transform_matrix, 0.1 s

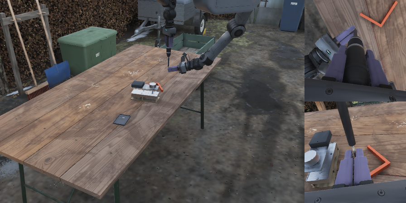R 462 71 183, 55 79 -29, 82 -57 0, 6. L 469 80 369, 0 -1 -100, 99 16 0, 33. Base. Camera -1262 929 975, 81 -34 -48, -38 -92 0
right matrix: 0.165 0.822 0.545 0.462 0.235 -0.569 0.788 0.071 0.958 -0.002 -0.287 0.183; gripper: 0.006
left matrix: -0.162 0.987 -0.001 0.469 0.987 0.162 -0.013 0.080 -0.013 -0.003 -1.000 0.369; gripper: 0.033
base: 0.000 0.000 0.000

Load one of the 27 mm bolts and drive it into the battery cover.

right matrix: 0.164 0.822 0.545 0.462 0.235 -0.570 0.788 0.071 0.958 -0.001 -0.287 0.183; gripper: 0.008
left matrix: -0.162 0.987 -0.001 0.470 0.987 0.162 -0.013 0.081 -0.012 -0.003 -1.000 0.376; gripper: 0.000
